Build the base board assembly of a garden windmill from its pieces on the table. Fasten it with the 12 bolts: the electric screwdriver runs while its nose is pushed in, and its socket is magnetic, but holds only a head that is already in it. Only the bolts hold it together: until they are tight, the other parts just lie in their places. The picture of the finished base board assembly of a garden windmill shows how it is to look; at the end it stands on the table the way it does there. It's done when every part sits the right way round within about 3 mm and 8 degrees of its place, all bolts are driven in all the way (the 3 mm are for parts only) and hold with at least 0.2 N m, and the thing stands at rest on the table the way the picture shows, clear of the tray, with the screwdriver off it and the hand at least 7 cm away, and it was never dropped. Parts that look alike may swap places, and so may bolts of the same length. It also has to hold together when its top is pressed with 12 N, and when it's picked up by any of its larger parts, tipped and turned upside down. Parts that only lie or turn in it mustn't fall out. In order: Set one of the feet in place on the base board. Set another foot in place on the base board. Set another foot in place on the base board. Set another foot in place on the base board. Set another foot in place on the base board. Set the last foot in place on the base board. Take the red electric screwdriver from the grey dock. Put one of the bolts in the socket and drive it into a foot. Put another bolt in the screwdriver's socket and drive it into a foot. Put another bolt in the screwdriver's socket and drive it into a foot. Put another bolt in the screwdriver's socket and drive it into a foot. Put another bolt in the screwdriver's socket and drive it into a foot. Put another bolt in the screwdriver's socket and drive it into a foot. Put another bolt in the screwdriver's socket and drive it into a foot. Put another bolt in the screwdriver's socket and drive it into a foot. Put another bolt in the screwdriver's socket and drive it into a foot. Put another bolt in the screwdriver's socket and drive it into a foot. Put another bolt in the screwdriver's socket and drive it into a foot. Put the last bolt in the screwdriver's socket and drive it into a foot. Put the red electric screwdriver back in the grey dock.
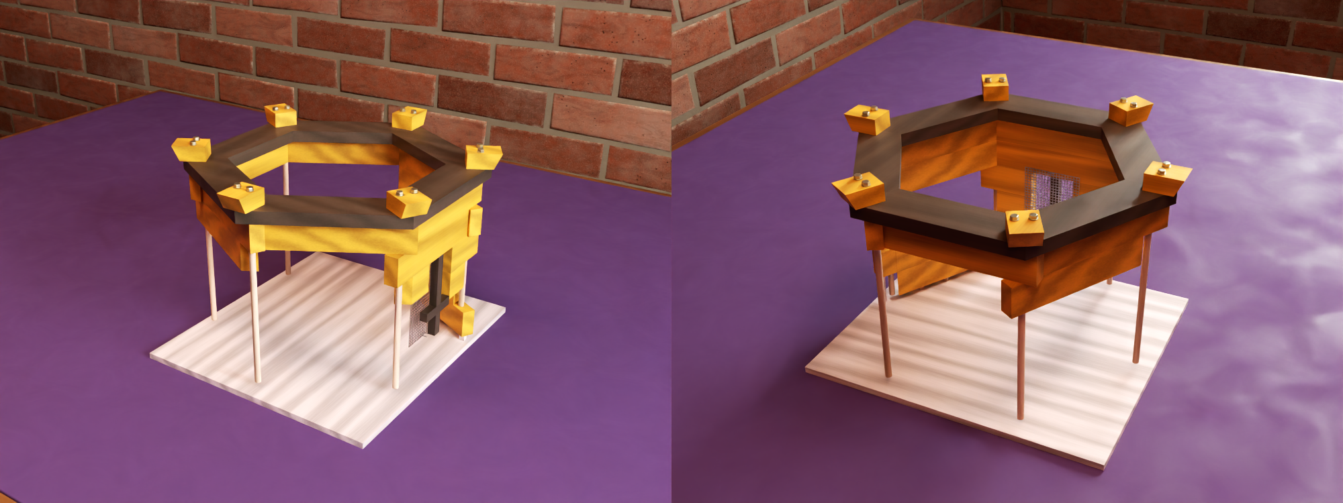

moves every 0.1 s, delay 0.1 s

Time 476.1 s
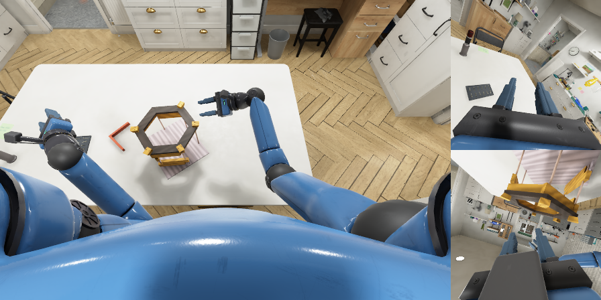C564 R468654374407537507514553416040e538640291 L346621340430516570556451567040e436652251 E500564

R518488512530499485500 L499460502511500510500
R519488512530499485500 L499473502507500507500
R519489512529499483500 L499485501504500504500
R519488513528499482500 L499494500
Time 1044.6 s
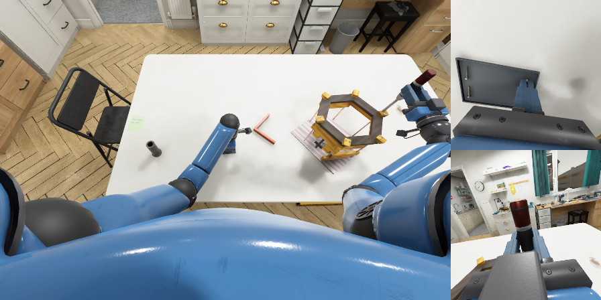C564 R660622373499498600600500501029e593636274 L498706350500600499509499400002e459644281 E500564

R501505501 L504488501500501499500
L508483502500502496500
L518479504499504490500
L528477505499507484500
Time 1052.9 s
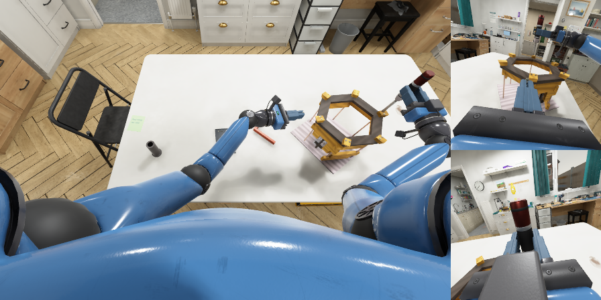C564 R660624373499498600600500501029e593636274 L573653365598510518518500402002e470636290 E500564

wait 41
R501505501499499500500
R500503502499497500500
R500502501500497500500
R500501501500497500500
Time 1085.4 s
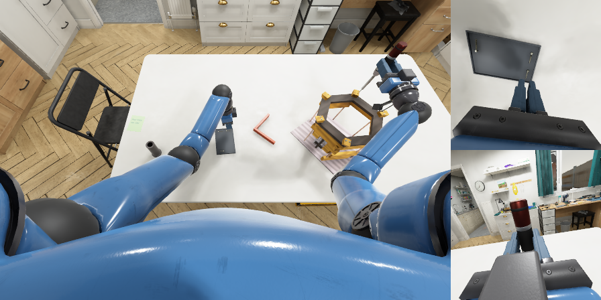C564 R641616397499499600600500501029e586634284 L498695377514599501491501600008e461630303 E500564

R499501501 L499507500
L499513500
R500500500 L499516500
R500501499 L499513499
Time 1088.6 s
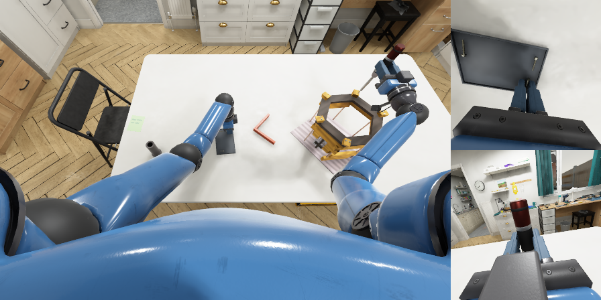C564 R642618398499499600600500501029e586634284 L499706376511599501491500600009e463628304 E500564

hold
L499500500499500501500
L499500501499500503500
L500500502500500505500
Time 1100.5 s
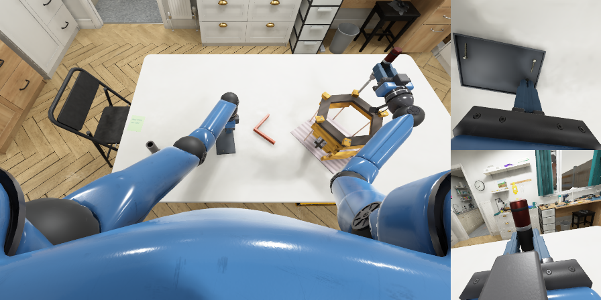C564 R642621398499499600600500501029e586635284 L498706377500600499491501600002e467623308 E500564

R499498500
R499499500
R500500500
R500500500
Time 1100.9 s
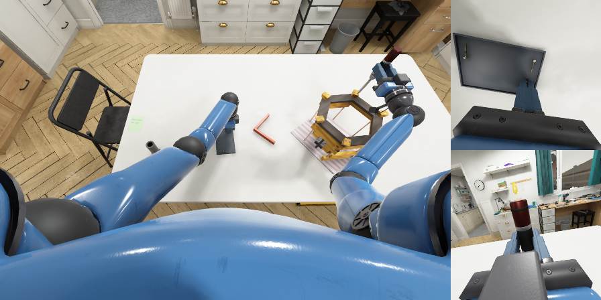C564 R641621398499499600600500501029e585635284 L498706377500600499491501600002e467623308 E500564

R500500500
R500501500
hold
hold
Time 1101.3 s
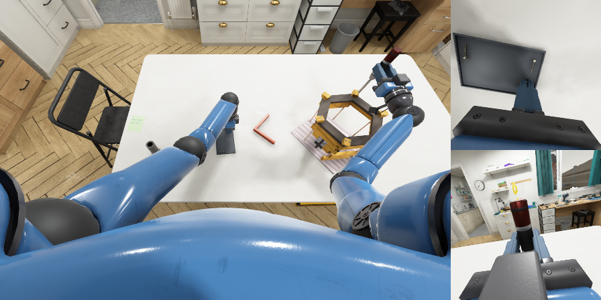C564 R642621398499499600600500501029e586635284 L498706377500600499491501600002e467623308 E500564

R500501500
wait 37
R500503500 L500498501
R500504500 L500495501
R500505501 L502489501500498499500
R500505501 L505484499500496498500
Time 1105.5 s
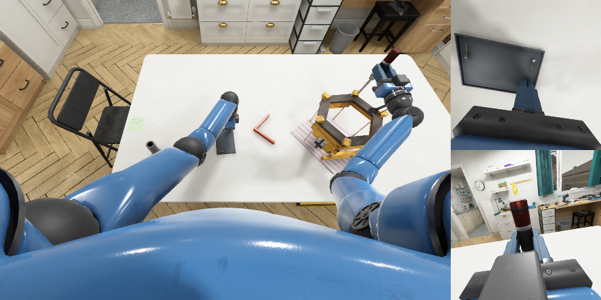C564 R642622398499498600600500501029e586635284 L498705377500600499491501600002e467624307 E500564

R500505501 L510481498499491494500
L516481497498485491500
R500505501 L522483497497480487500
R501505501 L526486496496476484500
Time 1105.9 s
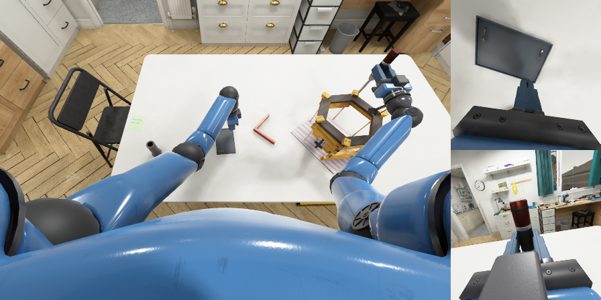C564 R642622398499498600600500501029e586635284 L504696376511599499474504596002e465627305 E500564

R501505501 L528487496494474483500
R501505501 L530487496492474483500
L530486496490474484500
L529486496488474484500
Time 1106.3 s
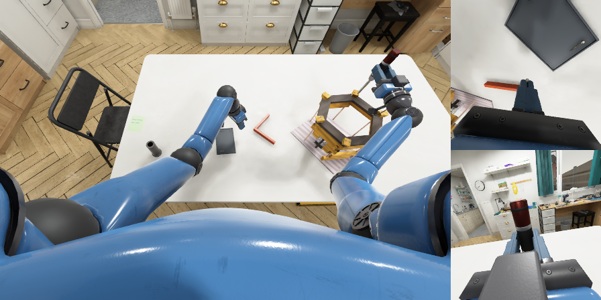C564 R642622398499498600600500501029e586635284 L516690374536593498442524578002e464630302 E500564

L528486496487475484500
L527486496486475484500
L526486496485476484500
L526486496483477484500
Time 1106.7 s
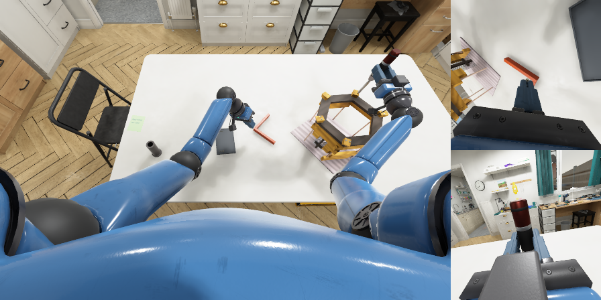C564 R642622398499498600600500501029e586635284 L528684372557582499427552544002e463632300 E500564

R500505501 L525486496481478485500
L525486496480479485500
L524486497480479485500
L524487497479480486500
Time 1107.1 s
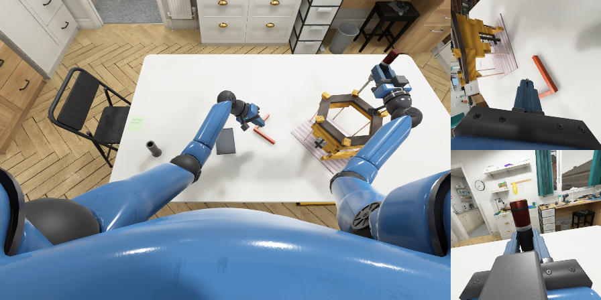C564 R642623398499498600600500501029e586635284 L539677370575566500434575501002e462634298 E500564

R500505500 L524487497477481486500
L524487498477482486500
R501505501 L524487498476483486500
L524487496475484486500
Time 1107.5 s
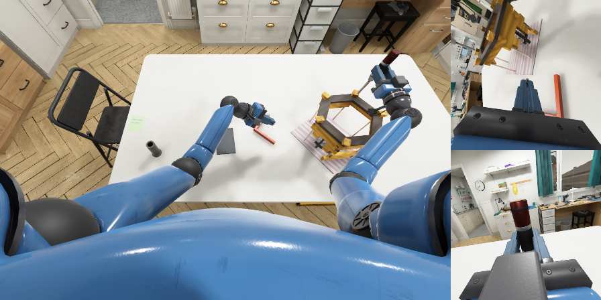C564 R642623398499498600600500501029e586635284 L548672369585552503453580463002e463635295 E500564

L523487496475485486500
R500505501 L522487496475486486500
L521487497474487487500
L521488498473488487500
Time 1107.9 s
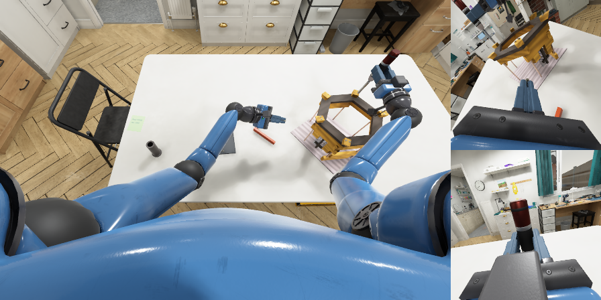C564 R642623398499498600600500501029e586635284 L559666367594533507485562423002e465635293 E500564

R501505501 L521487498473488486500
R501506501 L521487498473489486500
L518487498475491488500
L516487498477492489500
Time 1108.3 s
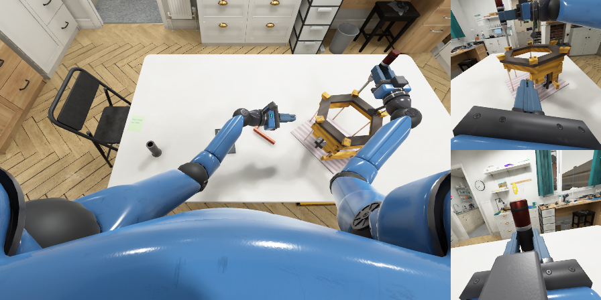C564 R642623398499498600600500501029e586635284 L568660366598517514509525404002e468635292 E500564

R500505501 L512488499483494491500
L508489500489497494500
L504491501494498497500
L502494501
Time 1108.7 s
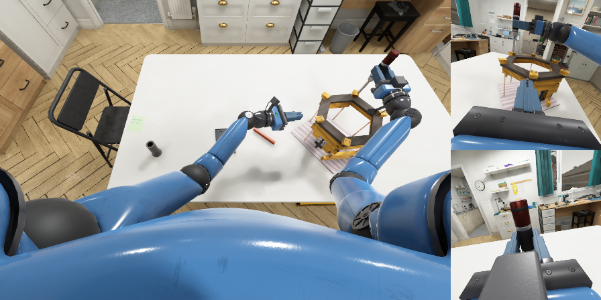C564 R642623398499498600600500501029e586635284 L573654365598510518518501402002e470636290 E500564

L501498500
R500505501
R500506501
L501500501
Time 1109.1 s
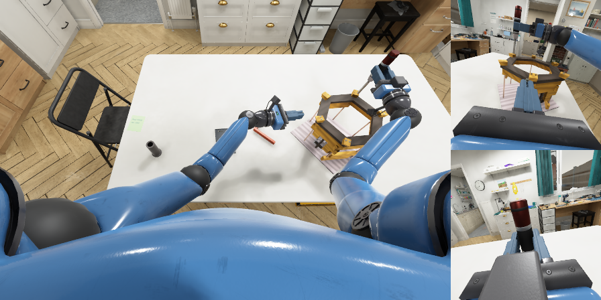C564 R642623398499498600600500501029e586635284 L573653365598509518518500402002e470636290 E500564

hold
hold
hold
hold
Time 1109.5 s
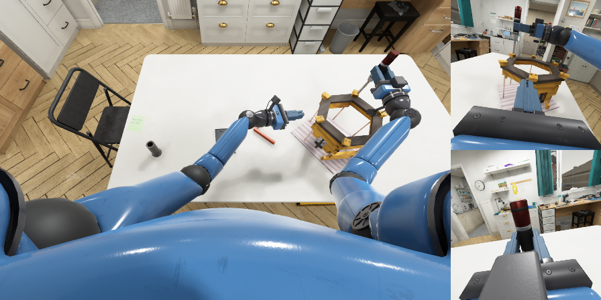C564 R642623398499498600600500501029e586635284 L573653365598509518518500402002e470636290 E500564

R501506501
hold
hold
hold
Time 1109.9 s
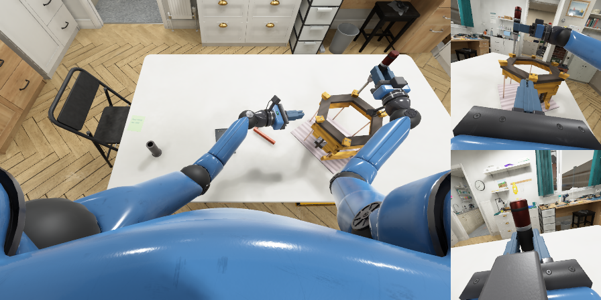C564 R642624398499498600600500501029e586635284 L573653365598509518518500402002e470636290 E500564

hold
hold
hold
hold
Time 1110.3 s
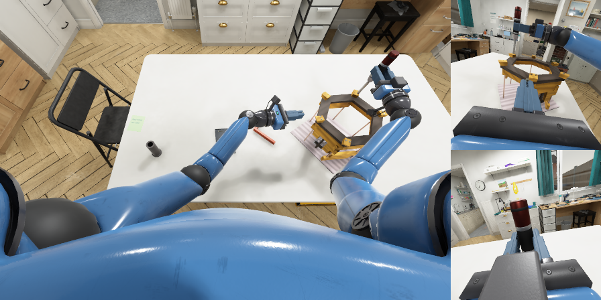C564 R642624398499498600600500501029e586635284 L573653365598509518518500402002e470636290 E500564

hold
hold
hold
hold
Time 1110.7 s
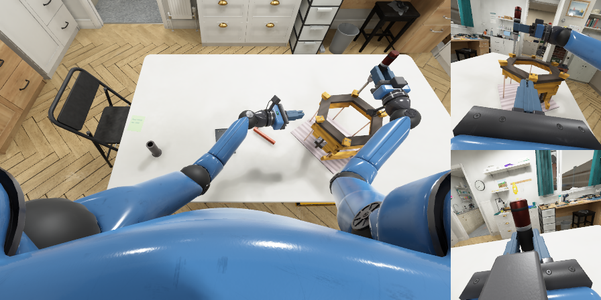C564 R642624398499498600600500501029e586635284 L573653365598509518518500402002e470636290 E500564

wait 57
R500504501499499500500
R500502501499497500500
R500501500500496500500
R500501500500496500500
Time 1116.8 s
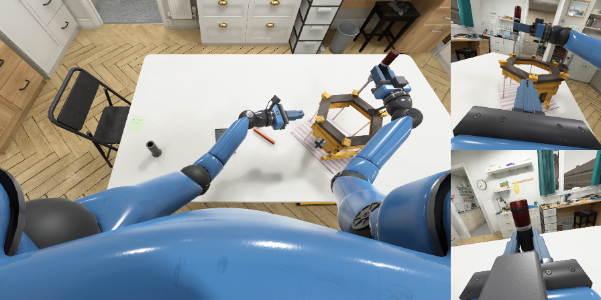C564 R642623398496498600600500504029e586635284 L573653365598509518518500402002e470636290 E500564

R499499501
R499496501
R500492501
R500486500
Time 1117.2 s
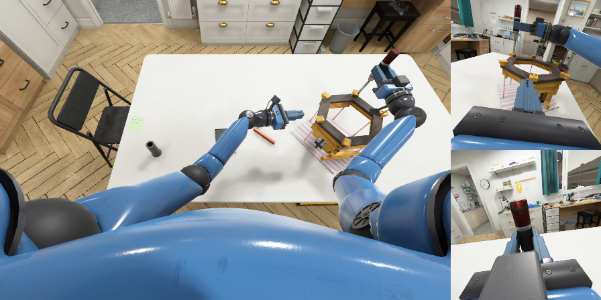C564 R641623398494499600600500506029e587634284 L573653365598510518518500402002e469636289 E500564

R500484499
R498490499
R494492498501498500500
R488492495501496501500
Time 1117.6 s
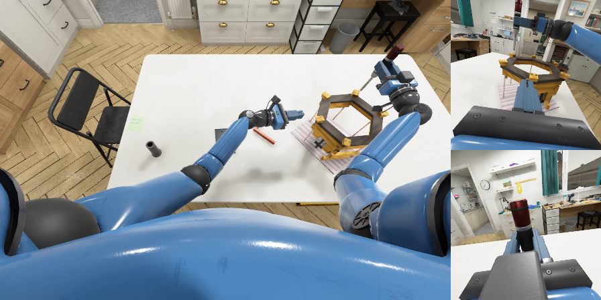C564 R641618398493498600600500507029e588633285 L573653365598510518518500402002e470636289 E500564

R477491490501493501500
R465491486501489501500
R456493482501486502500
R452494480501484501500
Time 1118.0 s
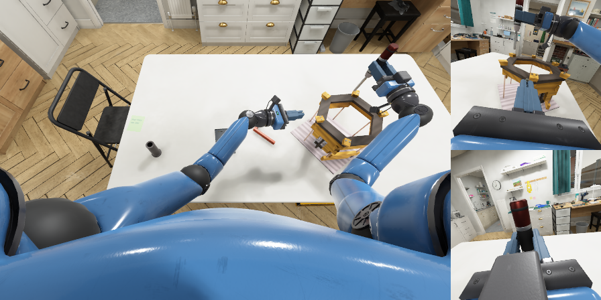C564 R629615393481497598598502519029e585636282 L573653365598510518518500402002e469636289 E500564

R449495479501483501500
R449495478501482501500
R449496476501482500500
R449496475501482500500
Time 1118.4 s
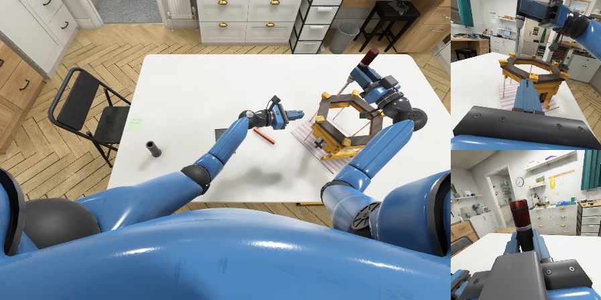C564 R608613383457496590590503543029e579640278 L573653365598510518518500402002e470636289 E500564

R449496475501483500500
R450496475500483499500
R452497477500483498500
R455498479500484498500
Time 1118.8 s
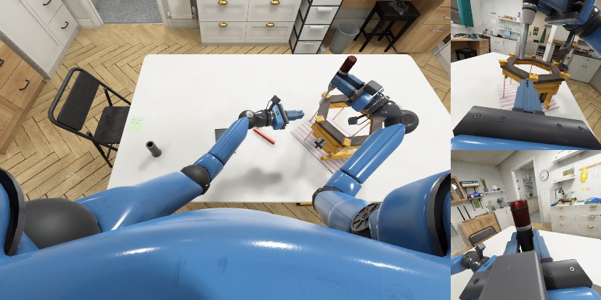C564 R586612373436497577577502564029e574644274 L573653365598510518518500402002e470636289 E500564

R463500483500487499500
R474502487500490499500
R484503492501494500500
R493503497501497500500
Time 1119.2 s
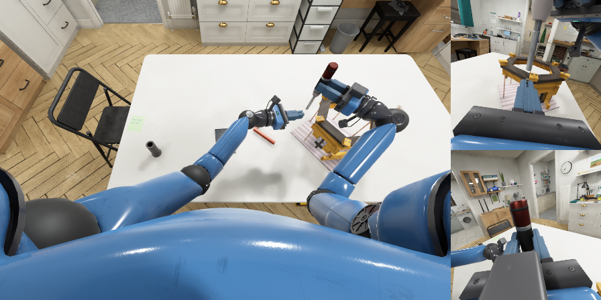C564 R573612367424499565565501576029e570645273 L573653365598510518518500402002e470636289 E500564

R498502499500499500500
hold
hold
hold
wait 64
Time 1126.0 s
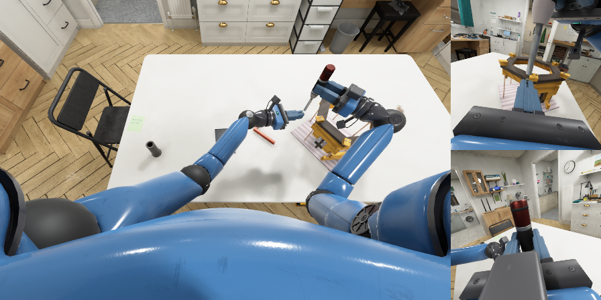C564 R571614366423499563563500577029e569646272 L573653365598510518518500402002e470636289 E500564

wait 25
L500499499
L500497499
L499495499
L499494500
L500495500
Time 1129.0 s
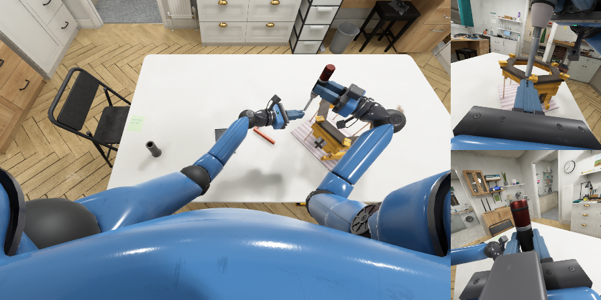C564 R571614366423499563563500577029e569646272 L573652365598510518518500402002e469636289 E500564

L500496500
L500496500
L500496500
L500496499
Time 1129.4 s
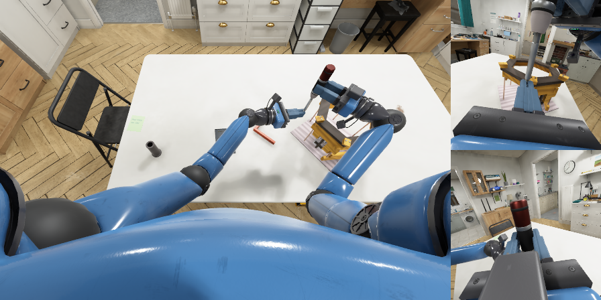C564 R571614366423499563563500577029e569646272 L573651365598510518518500402002e469636289 E500564

L500496499
L500495499
L500495500
L500495500
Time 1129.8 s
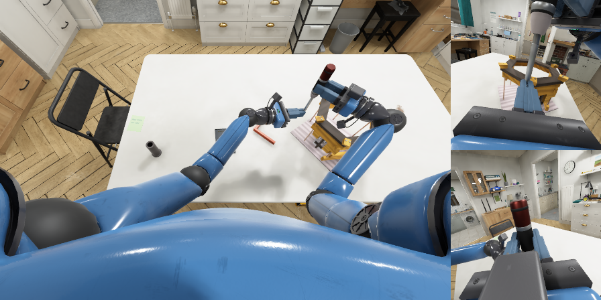C564 R571613366423498563563501577029e569646273 L573650365598510518519500402002e469636289 E500564

L500495500
L500495499
L500495499
hold
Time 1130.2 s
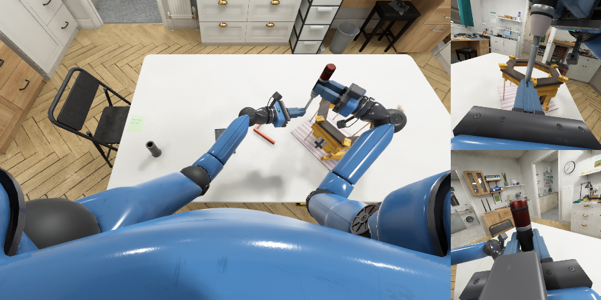C564 R571613366423498563563500577029e569646273 L573649365598511518518500402002e469636289 E500564

hold
hold
L500499500
L500500500
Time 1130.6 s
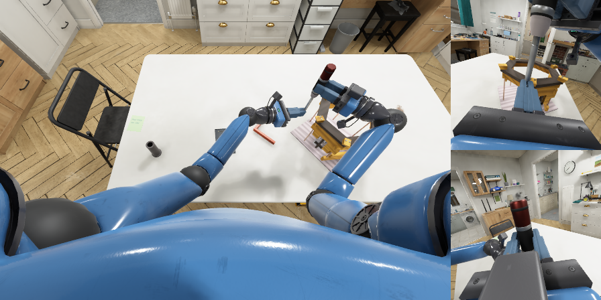C564 R571613366423498563563500577029e569646273 L573649365598510518518500402001e469636289 E500564

L500500500
L499500499
L499500499
hold
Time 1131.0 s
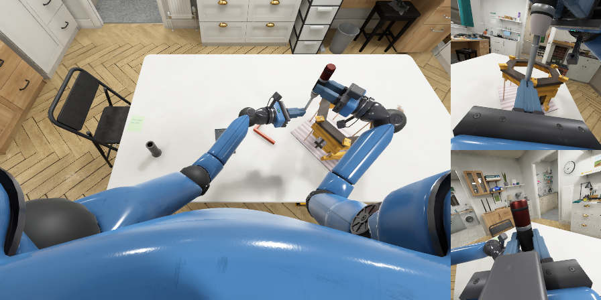C564 R571613366423498563563500577029e569646273 L573649365598510518518500402001e469636289 E500564

hold
hold
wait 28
L500499500500500500515
L500499500500500500508
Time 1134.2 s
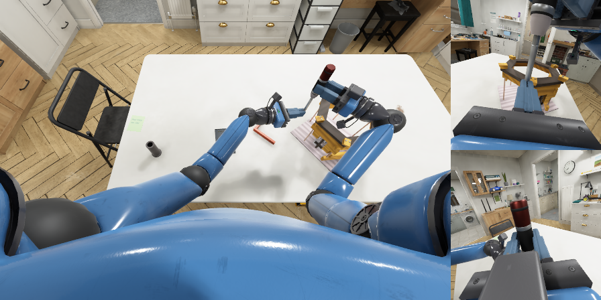C564 R571613366423498563563500577029e569646272 L573650365598510518518500402001e469636289 E500564

hold
L500499499500500499500
hold
L499501499
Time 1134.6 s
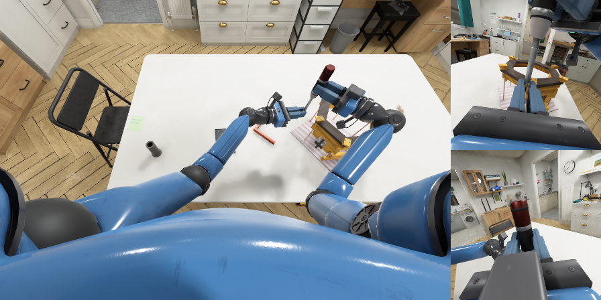C564 R571614366423499563563500577029e569646272 L573649365598509518518500402010e469636289 E500564

hold
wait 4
L498500499
L497499499
R504498501500501500500 L493499498
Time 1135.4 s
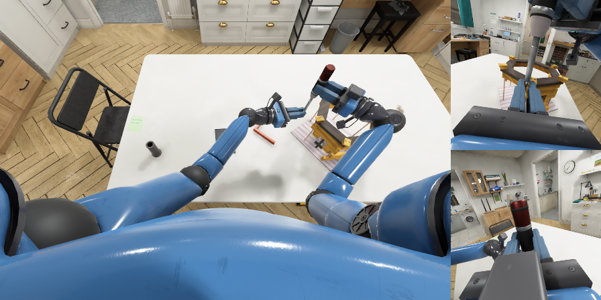C564 R571614366423498563563501577029e569646272 L572650365598509518518500402010e469636289 E500564

R509498504500503500500 L489498498
R518498509500507500500 L485500498500500502500
R528497513500511500500 L482503497499500505500
R537496517500514500500 L476509495499501511500
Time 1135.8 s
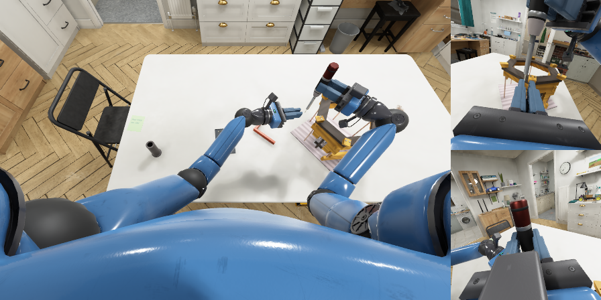C564 R575613368426499567567501574029e570645273 L568650364598511518518500402008e466638287 E500564

R542497520500516500500 L469517493498501517500
R547498523501518500500 L462523493497501522500
R549497524501519500500 L457526493496502525500
R549497524500519500500 L454528492496502528500
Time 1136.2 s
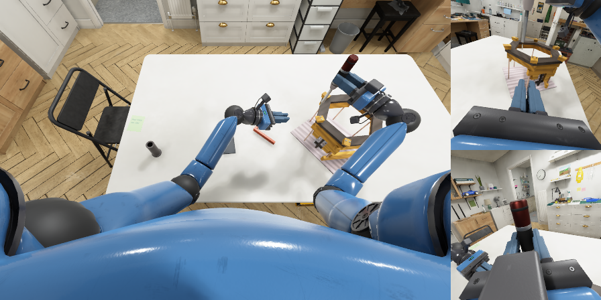C564 R591612376441499581581500559029e575643275 L557655362594530517517501402008e460642282 E500564

R549497523500518500500 L453528491496501529500
R549497523500518500500 L452528489496501530500
R548496523500519500500 L451528489496502530500
R546498521500518500500 L450527489495502530500
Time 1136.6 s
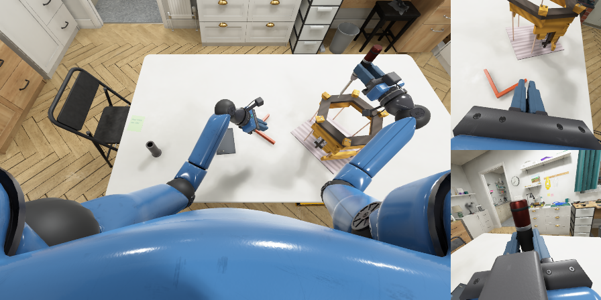C564 R612611386465498594594500535029e580639279 L537667358574566513515502401008e457644281 E500564

R544500520500517500500 L449525489495502530500
R537503517500515500500 L449525489496502530500
R527505512500511500500 L450526489496502529500
R516507507500507500500 L452526490496502528500
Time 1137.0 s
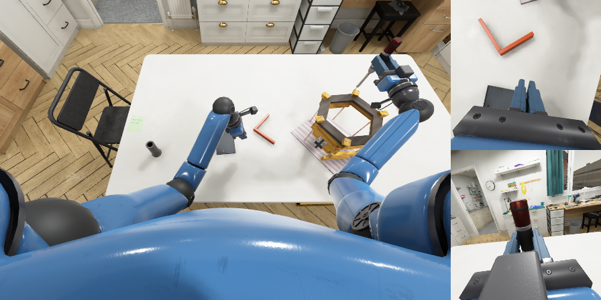C564 R634612396492499600600500508029e584635284 L512680353533594506512502401008e457644280 E500564

R507507504501504500500 L454525490496502527500
R502507501 L462522491497501523500
R500504499 L472520493497501517500
R499502499 L483515496498501510500
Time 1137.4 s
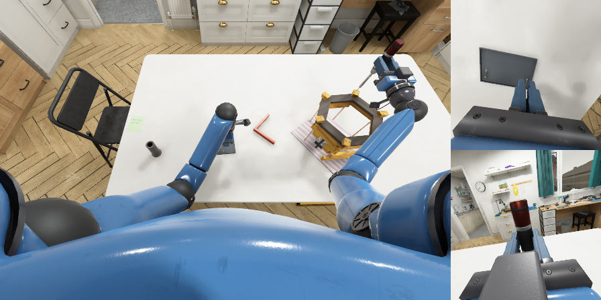C564 R639615399499498600600500501029e585635285 L492691349496600500510501400008e457644279 E500564

L492509498499501505500
L498505498
hold
hold
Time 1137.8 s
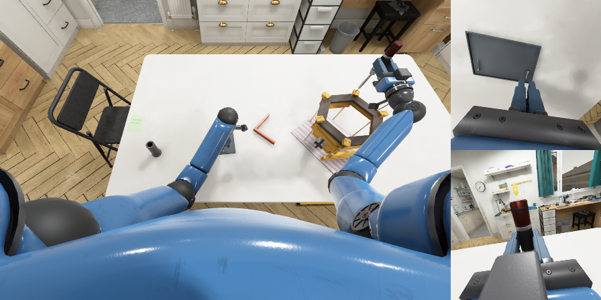C564 R639616399499498600600500501029e584635284 L488696348486599498509499400008e457644279 E500564

hold
hold
hold
hold
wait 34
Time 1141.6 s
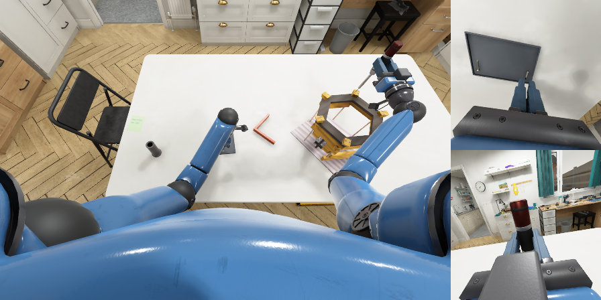C564 R639616399499498600600500501029e584635284 L488696348486599498509499400008e457644279 E500564

hold
hold
hold
hold
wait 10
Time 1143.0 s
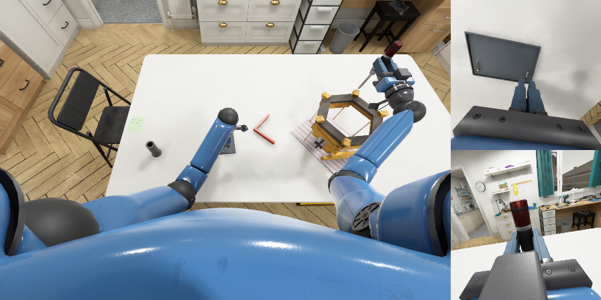C564 R639616399499498600600500501029e584635284 L488696348486599498509499400008e457644279 E500564

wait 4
L499502500
R500500500 L500505500
R499501500 L500510499
R499501500 L500515499
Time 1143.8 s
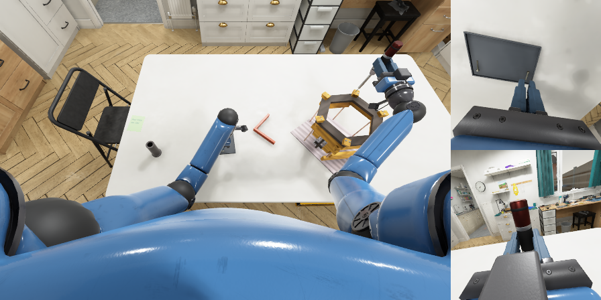C564 R639616399499498600600500501029e584635284 L488697348486599498509499400008e457644279 E500564

L500515499501500500500
R500500500 L500510499
L500506498
R499500499 L500504499
